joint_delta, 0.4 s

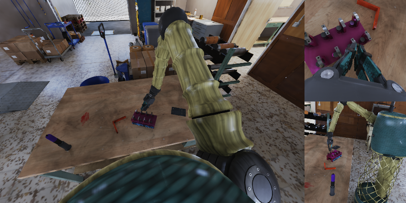R joints 119 13 -5 102 53 -38 24, 690 -239 878, -2 54 -84, 100 6 1, 6. Torso joints 769. Base. Head -27 47. Camera 121 -37 1617, 61 -31 -73, -45 -89 0

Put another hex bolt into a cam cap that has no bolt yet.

R500500499499499499500501
